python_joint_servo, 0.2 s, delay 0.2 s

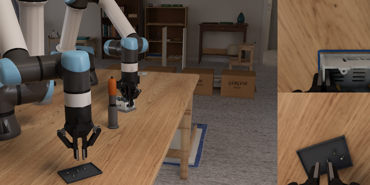R joints -43 11 121 132 90 17, 496 -641 76, 0 1 -100, -87 -50 0, 12. L joints 33 26 106 132 89 -82, 465 -11 41, 0 -1 -100, -90 43 0, 2. Camera 910 -1528 524, -25 93 -27, 97 26 0
right.servo_j([-0.754, 0.191, 2.119, 2.311, 1.573, 0.295])
right.gripper.move(0.012)
left.servo_j([0.583, 0.454, 1.854, 2.302, 1.560, -1.431])
left.gripper.move(0.002)

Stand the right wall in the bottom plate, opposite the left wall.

left.servo_j([0.584, 0.458, 1.855, 2.308, 1.562, -1.429])
left.gripper.move(0.017)
